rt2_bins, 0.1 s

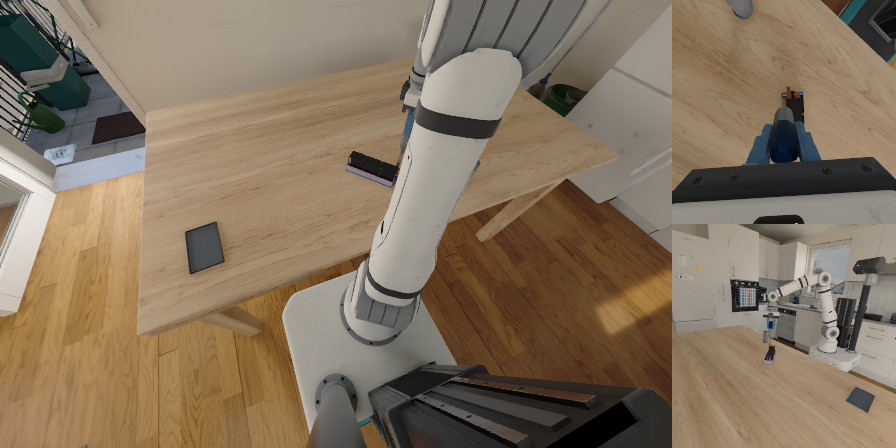R 452 -273 970, 1 -2 -100, -66 75 -2, 29. Base. Camera -13 126 1396, 48 -18 -86, -35 -94 0

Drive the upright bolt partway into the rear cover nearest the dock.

0 128 128 128 128 128 128 255 128 128 128
